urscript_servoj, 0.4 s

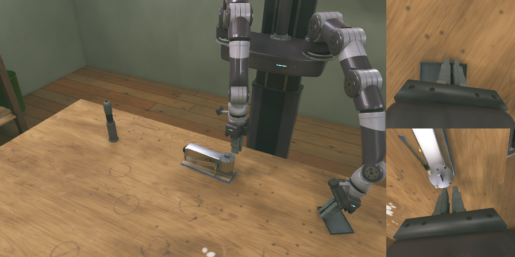R joints -27 40 60 52 4 23 -59, 437 14 129, 5 6 -100, -99 14 -4, 12. L joints 35 92 16 38 41 46 49, 495 370 20, 21 -42 -88, -90 -43 0, 9. Torso joints 854. Base. Camera 1330 327 861, -72 -40 -56, -48 88 -1
servoj([-0.4774, 0.7002, 1.0542, 0.9025, 0.0758, 0.4100, -1.0262]) # right
rq_move(222) # right
servoj([0.6146, 1.6137, 0.2860, 0.6619, 0.7081, 0.8014, 0.8484]) # left
rq_move(231) # left
set_torso([0.854])
set_base([0.000, 0.000, 0.0000])

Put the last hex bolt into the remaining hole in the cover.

servoj([-0.4773, 0.7010, 1.0536, 0.9018, 0.0757, 0.4107, -1.0262]) # right
servoj([0.6124, 1.6097, 0.2897, 0.6651, 0.7084, 0.7928, 0.8469]) # left
rq_move(246) # left
set_base([0.000, 0.000, -0.0002])
